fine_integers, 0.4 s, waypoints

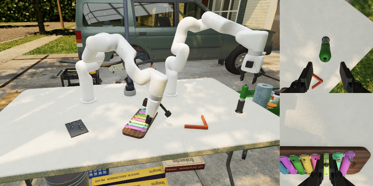R 488 52 814, -12 -18 -98, 85 -52 -1, 10. L 425 694 999, 0 0 -100, 87 50 0, 60. Camera 1308 -144 1360, -90 16 -41, 17 99 0
48765,5211,81432,26437,14772,-2889,1048,42451,69426,99910,-15779,-27163,-17,5982

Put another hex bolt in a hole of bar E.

48741,5206,81329,26441,14773,-2932,0,42442,69436,99912,-15776,-27164,-14,5982
